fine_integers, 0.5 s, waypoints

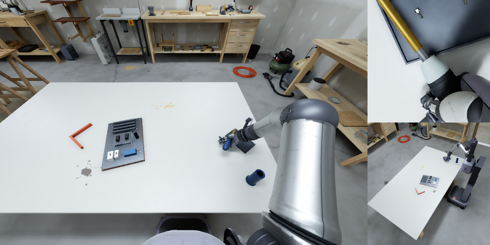R 529 -213 804, 49 81 -33, -31 -19 -93, 0, tips 14 55 98, 17 60 105, 4 32 102, -11 49 102. Base. Head 0 50. Camera 128 -2 1405, 65 0 -76, 0 -100 0
52864,-21279,80423,-17921,6669,-2477,0,1416,5520,9824,1746,6049,10481,411,3194,10185,-1065,4858,10206,0,0,0,-11,8656

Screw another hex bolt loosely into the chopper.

53018,-21538,80492,-17781,6607,-2514,0,1685,6704,9130,1695,5353,10372,470,2819,9939,-1067,4913,10207,-4,-5,2,-4,8655
